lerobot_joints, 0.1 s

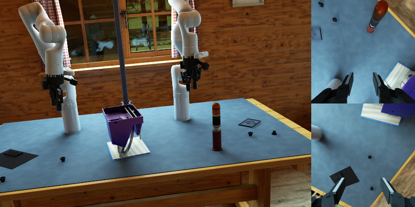R joints -20 25 -43 90 22 80 88, 459 -301 267, -9 -13 -99, 90 42 -14, 75. L joints -6 5 -7 108 0 67 139, 382 328 275, 0 0 -100, 65 -76 0, 45. Camera 1786 22 599, -96 8 -27, 11 99 -8
{"right_j1.pos": -19.8, "right_j2.pos": 25.0, "right_j3.pos": -42.7, "right_j4.pos": 90.4, "right_j5.pos": 22.3, "right_j6.pos": 79.8, "right_j7.pos": 88.4, "right_grip.pos": 88, "left_j1.pos": -6.1, "left_j2.pos": 4.6, "left_j3.pos": -6.5, "left_j4.pos": 108.2, "left_j5.pos": 0.4, "left_j6.pos": 67.3, "left_j7.pos": 138.8, "left_grip.pos": 52}

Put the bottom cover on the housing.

{"right_j1.pos": -18.2, "right_j2.pos": 24.3, "right_j3.pos": -38.4, "right_j4.pos": 92.6, "right_j5.pos": 22.0, "right_j6.pos": 78.4, "right_j7.pos": 75.9, "right_grip.pos": 84, "left_j1.pos": -10.4, "left_j2.pos": 6.6, "left_j3.pos": -2.7, "left_j4.pos": 111.5, "left_j5.pos": 0.2, "left_j6.pos": 61.9, "left_j7.pos": 137.9, "left_grip.pos": 45}
